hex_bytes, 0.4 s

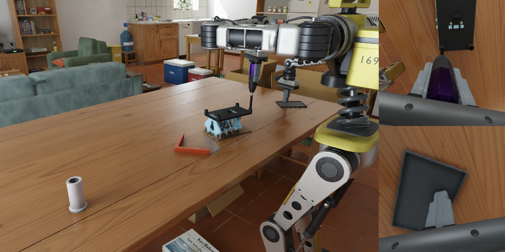R 550 498 1597, 0 100 0, -57 0 82, 0. L 266 279 1198, -1 100 0, -28 0 96, 32. Base. Camera 520, 0 38 92, 100 -1 0

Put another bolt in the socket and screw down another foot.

853789801800800800FFF800800800800800800CCD800800800
